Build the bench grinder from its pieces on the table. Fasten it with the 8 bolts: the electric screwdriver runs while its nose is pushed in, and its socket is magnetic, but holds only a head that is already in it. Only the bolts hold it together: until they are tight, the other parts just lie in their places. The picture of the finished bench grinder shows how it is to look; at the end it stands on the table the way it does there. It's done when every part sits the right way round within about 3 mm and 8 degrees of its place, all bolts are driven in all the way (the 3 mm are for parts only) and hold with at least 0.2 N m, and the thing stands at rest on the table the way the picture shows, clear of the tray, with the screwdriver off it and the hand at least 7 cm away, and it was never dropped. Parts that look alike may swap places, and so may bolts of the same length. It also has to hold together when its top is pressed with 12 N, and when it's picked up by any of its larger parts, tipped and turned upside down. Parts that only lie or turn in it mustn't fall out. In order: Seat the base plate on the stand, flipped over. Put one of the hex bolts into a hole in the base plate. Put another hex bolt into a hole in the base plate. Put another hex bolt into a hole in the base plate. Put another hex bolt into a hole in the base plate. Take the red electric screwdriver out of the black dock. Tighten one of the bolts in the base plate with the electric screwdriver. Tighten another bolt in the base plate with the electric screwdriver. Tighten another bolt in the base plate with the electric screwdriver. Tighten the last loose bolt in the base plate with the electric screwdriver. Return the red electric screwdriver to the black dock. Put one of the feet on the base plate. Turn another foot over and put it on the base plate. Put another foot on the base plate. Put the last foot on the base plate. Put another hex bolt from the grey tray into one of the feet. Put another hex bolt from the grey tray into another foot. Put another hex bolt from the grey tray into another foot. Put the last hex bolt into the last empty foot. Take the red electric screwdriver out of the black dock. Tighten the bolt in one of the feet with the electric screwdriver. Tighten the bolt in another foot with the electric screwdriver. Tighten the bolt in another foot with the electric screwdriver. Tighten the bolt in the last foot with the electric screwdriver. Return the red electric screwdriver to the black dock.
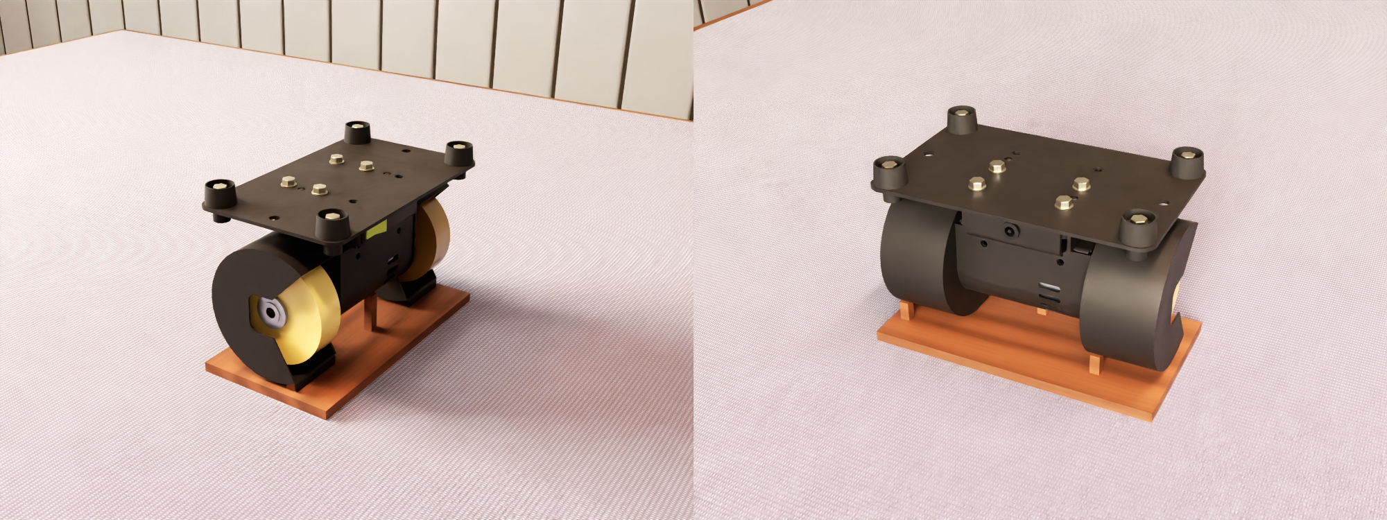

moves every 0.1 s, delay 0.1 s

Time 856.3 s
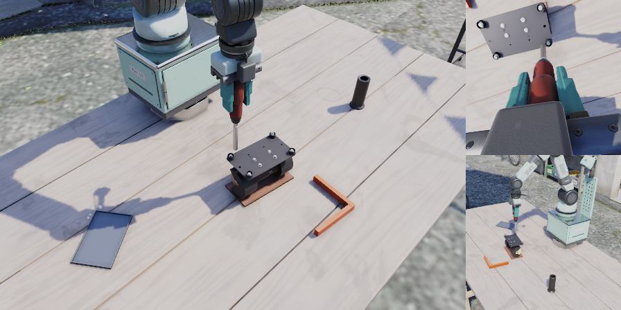C545 R502636427499600499416499446034e470523479

R534498518
R533499518
R533499519
R533499518
R530499516
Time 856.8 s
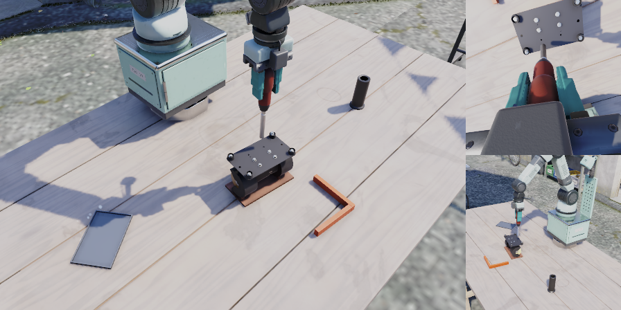C545 R519635437499600499416499446034e476524482

R521500511
R511500506
R505499503
hold
hold
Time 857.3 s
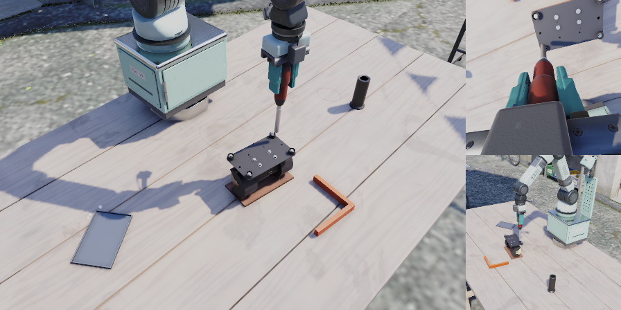C545 R525635441500600499416499446034e479525483

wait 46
R500500501
R499500502
R498500503
R497500503
R497501504
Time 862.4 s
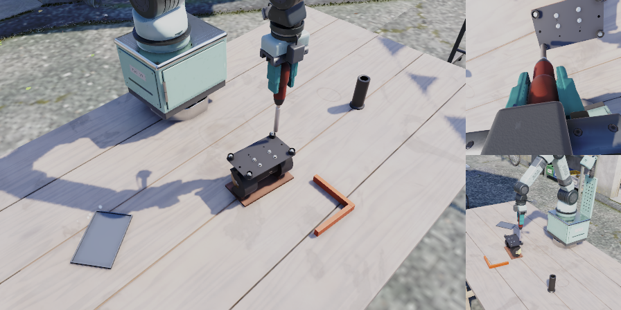C545 R525636442500600499416499446034e478524484

R497501504
R497501504
R498500504
R498501503
R499502501
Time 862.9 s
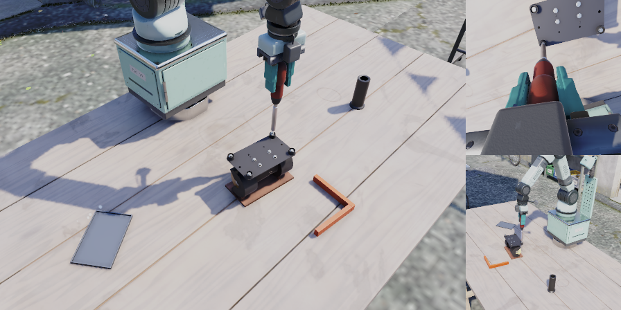C545 R523637444500600499416499446034e478524484

R499502500
hold
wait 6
R500500501
R500501501
R500501501
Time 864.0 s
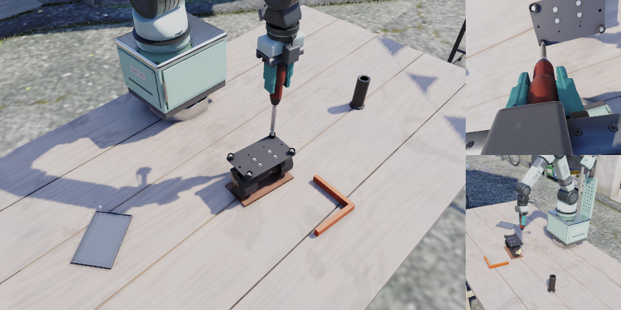C545 R523638444500600499416499446034e478524484

R500501500
R500501500
R500502500
hold
R501501500
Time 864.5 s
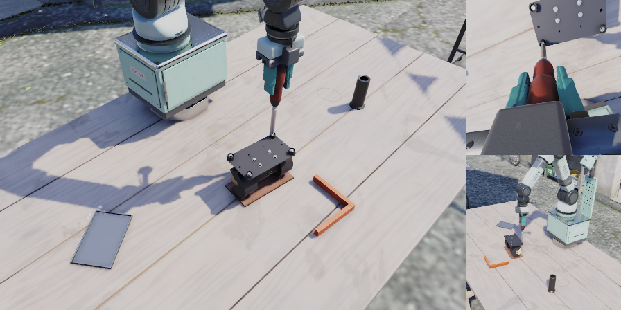C545 R523639444500600500416499446034e478524484

R501501500
R501502500
hold
R500501500
hold
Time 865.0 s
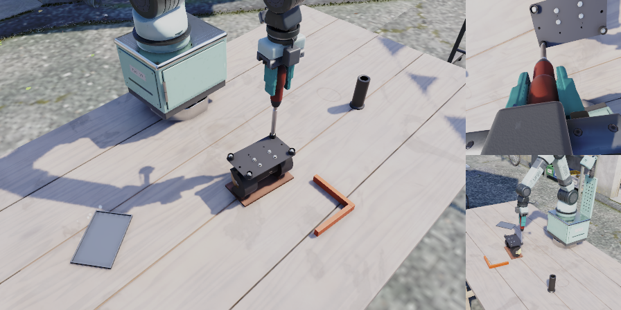C545 R524639444500600499416499446034e479524484

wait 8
R500501501
R500503502
hold
R499503502
R499503501
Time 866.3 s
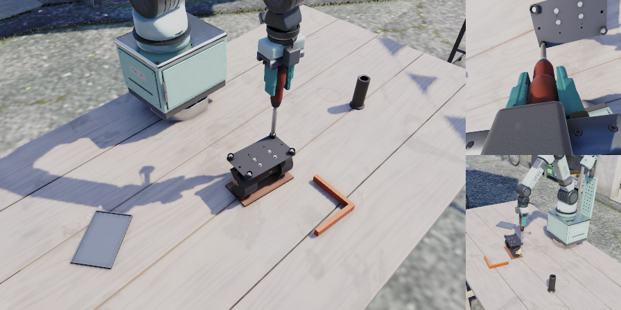C545 R524639444500600498416499446034e479524484

hold
R500504501
hold
hold
R500503501
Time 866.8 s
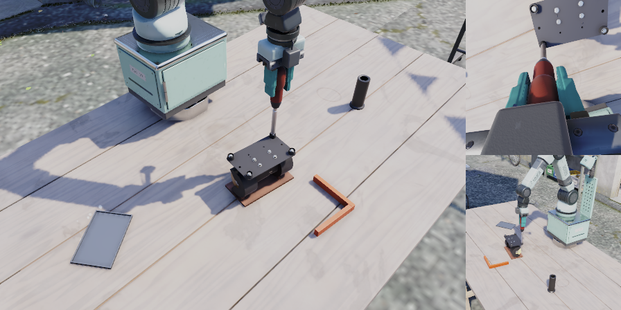C545 R523640444500600499416499446034e479525483

hold
R500503501
R500503501
R500504501
hold
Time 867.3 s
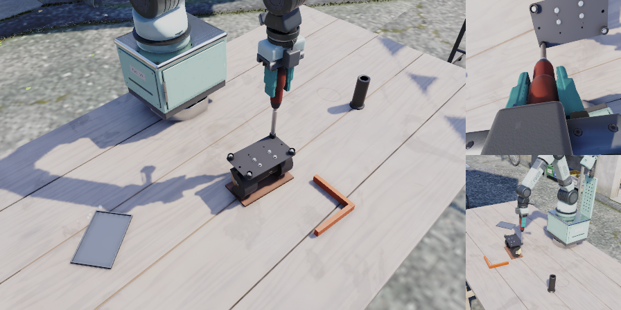C545 R524640444499600499416499446034e480525483

hold
hold
R500504501
hold
hold
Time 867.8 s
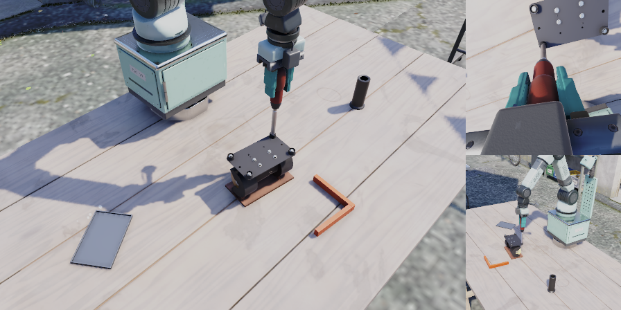C545 R524641444499600499416499446034e480525483

hold
R500504501
hold
hold
hold
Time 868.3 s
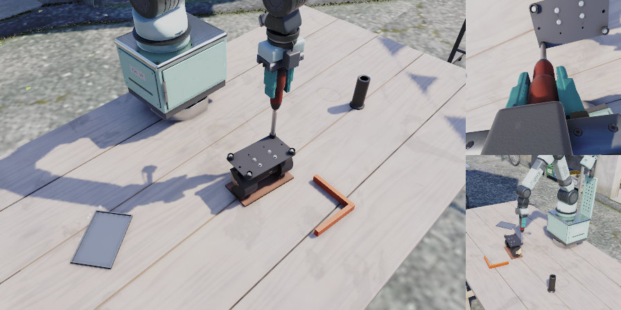C545 R524641444499600499416499446034e480525483

R499504501
hold
hold
R500504501
hold
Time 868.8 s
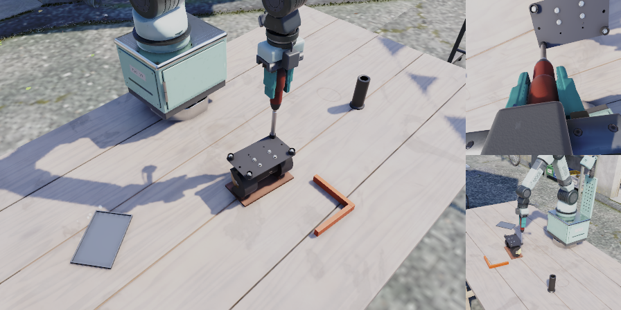C545 R523641444500600499416499446034e480525483

hold
hold
R500504501
hold
hold
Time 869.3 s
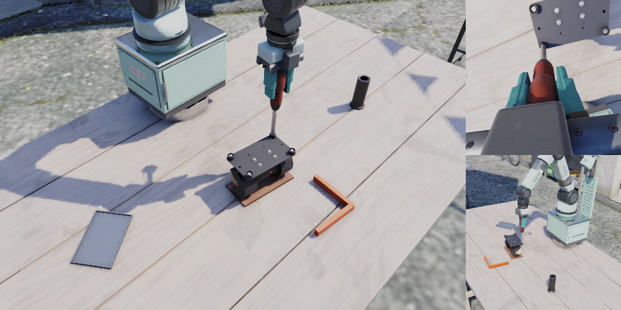C545 R523642444500600499416499446034e480525483

R500504501
hold
hold
hold
R500504501
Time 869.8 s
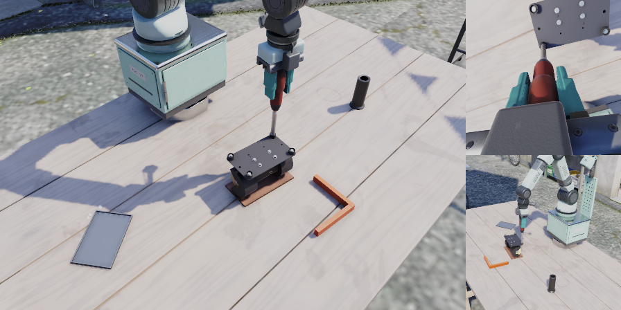C545 R523642444499600499416499446034e480525483

hold
hold
hold
hold
hold
hold
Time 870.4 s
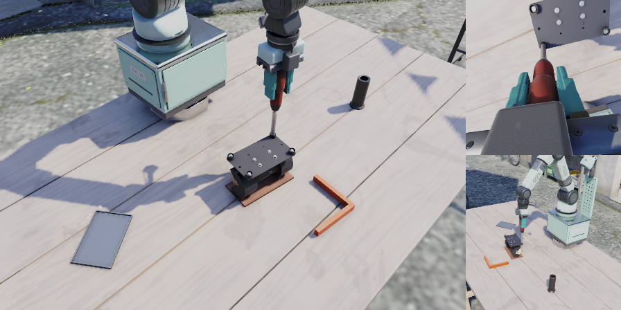C545 R523642444499600499416499446034e480525483

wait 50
R500502501501501499500
R500499501
R500496501
R502494502
R506490504502501499500
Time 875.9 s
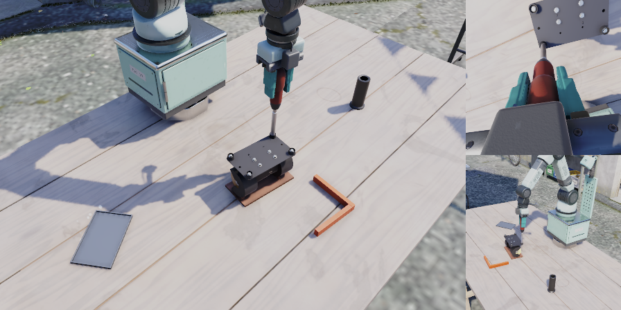C545 R523641444500600499416499446034e480525483

R513487507502503499500
R521489511501505499500
R530493516500507500500
R538496520500509500500
R544498525500511500500
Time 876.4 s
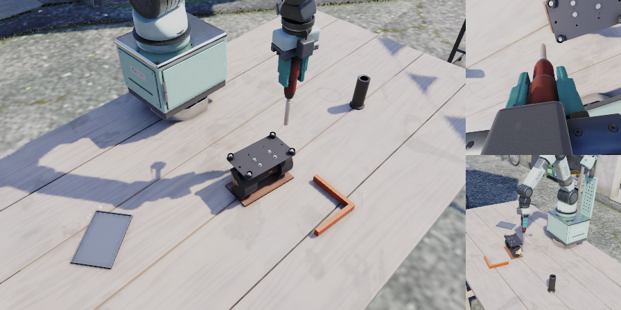C545 R536637452500600500410500456034e484526486

R546499529500512500500
R545499530500511500500
R546499533500511499500
R544499533500511499500
R543499534500511500500
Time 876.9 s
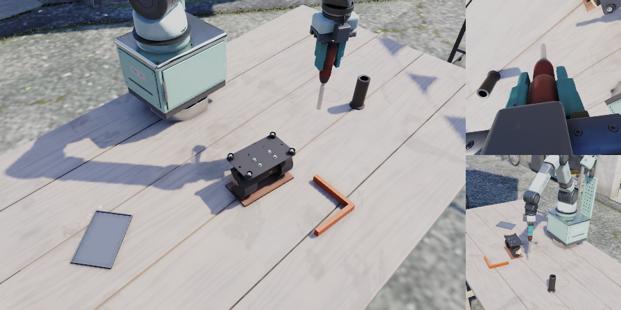C545 R560636469501600500403501475034e497531493

R541499534500511500500
R537499533500510499500
R536499534500510499500
R534499534500510500500
R532499535500509500500
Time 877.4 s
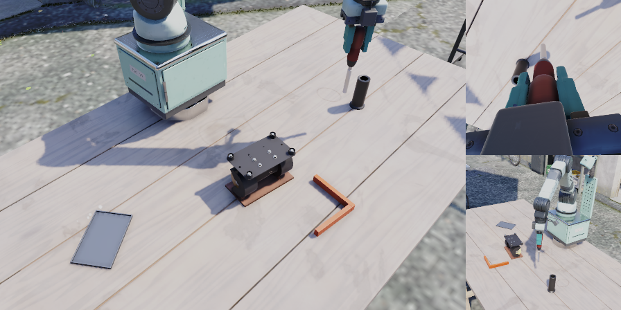C545 R580636487500600500400500495034e509539501

R532499537500509500500
R530500535500509499500
R526502532500508499500
R522503527500506500500
R516504520500504500500
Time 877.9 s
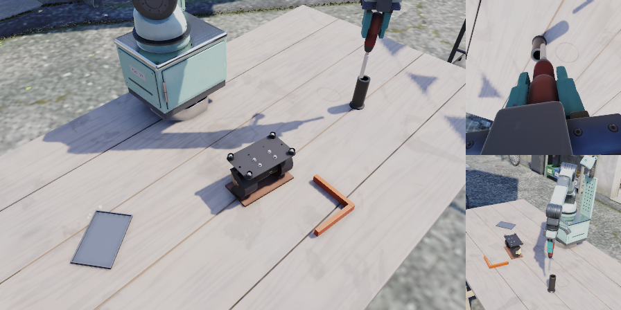C545 R594637505500600500400500510034e518548511

R510503513500503499500
R505502507
R503502504501501500500
hold
R500500500500500500500
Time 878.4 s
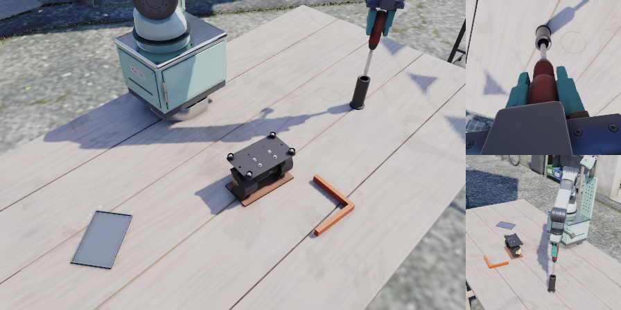C545 R597639509501600500401501513034e521551512

hold
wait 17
R500501500
R500504501
R500512501499500500500
R500520501
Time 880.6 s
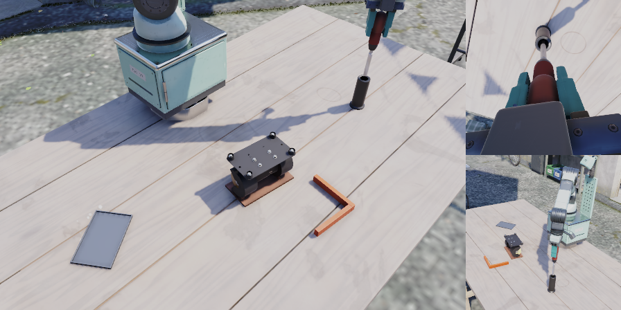C545 R597640510501600500401501513034e521552513

R500528500
R500532500
R500532500
R500532500
R500525500
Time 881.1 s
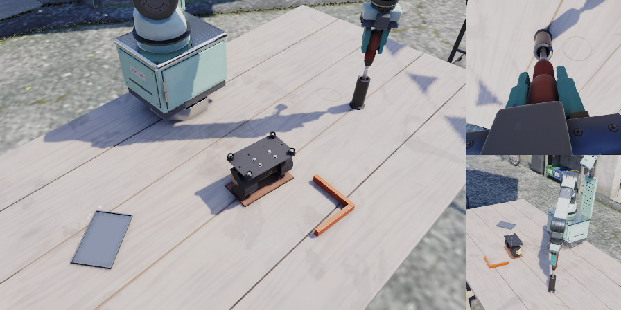C545 R597656510501600499401501513034e526559513

R500516500
R500508500
R500503500
hold
hold
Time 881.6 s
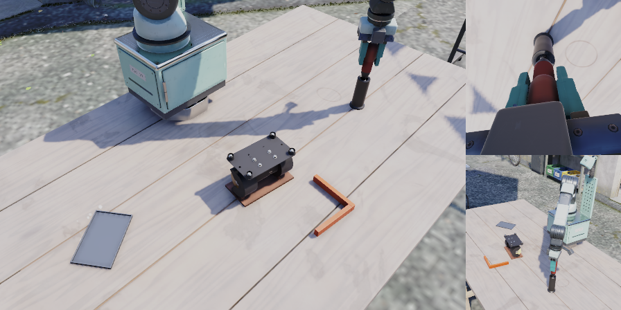C545 R597663510501600499401501513034e527561513

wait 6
R500501500
R500502500
R499504500
R499504500
R500505500
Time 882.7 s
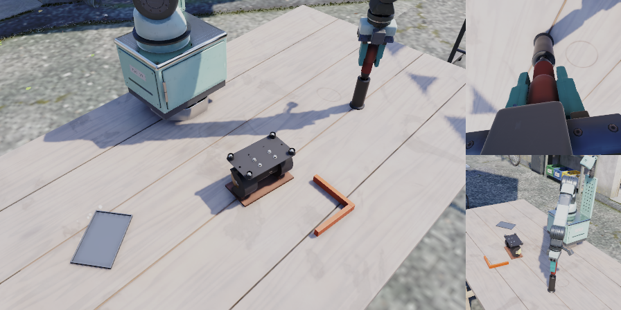C545 R597664510501600499401501513034e528562513

R500504500
R500504500
R500503500
R500502500
hold
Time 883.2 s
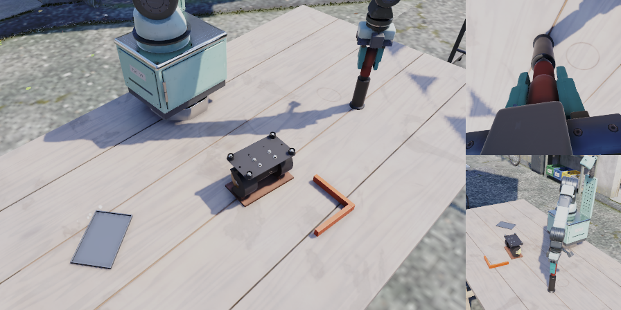C545 R597666510501600499401501513034e528563513

hold
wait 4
R500501500500500501518
hold
hold
hold
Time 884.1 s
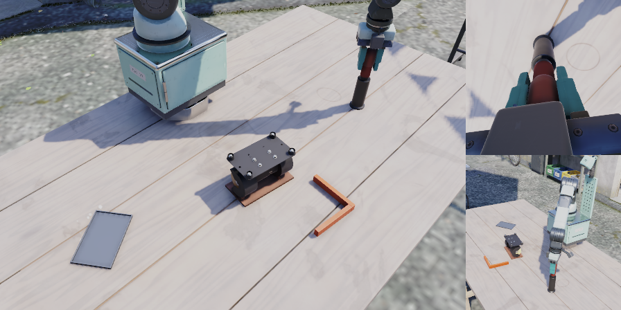C545 R597667510500600499401501513042e529564514

hold
hold
hold
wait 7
R500498500
R499494500
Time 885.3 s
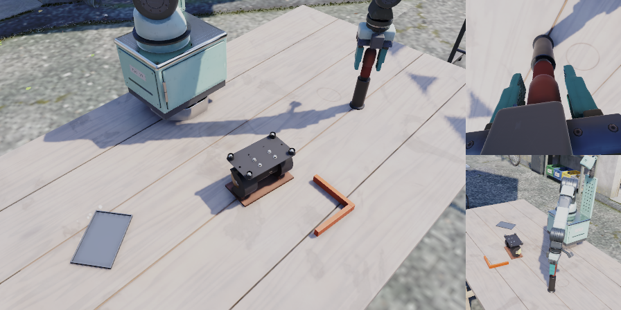C545 R597666510500600499401500513052e529563513

R500486500
R500477501
R500470501
R500466500
R500465500
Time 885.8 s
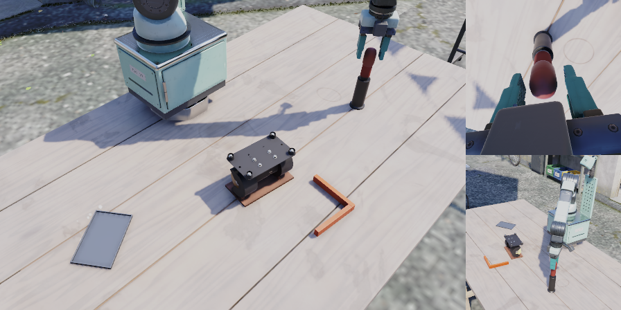C545 R597654510500600499401501513052e525557514

R501467500
R500474500
R500484500
R500492500
R500497500
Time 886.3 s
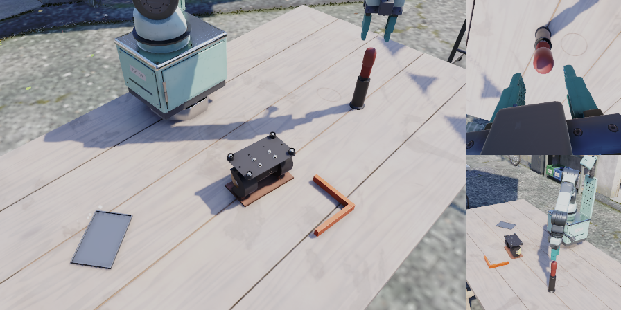C545 R597642510500600499401501513052e521552513

hold
hold
R500500500
hold
hold
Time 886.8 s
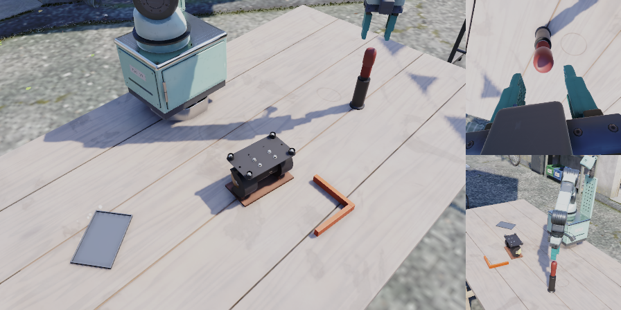C545 R597642510500600499401500513052e521552513

hold
hold
hold
hold
hold
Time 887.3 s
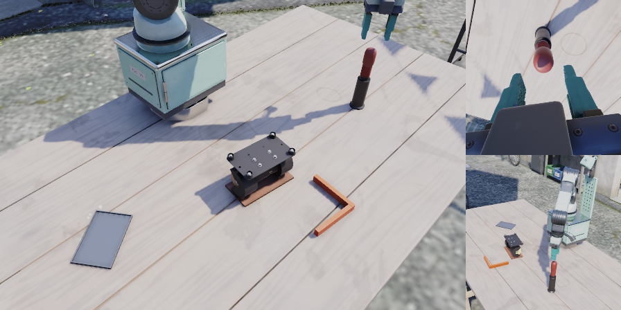C545 R597642510500600499401500513052e521552513

done
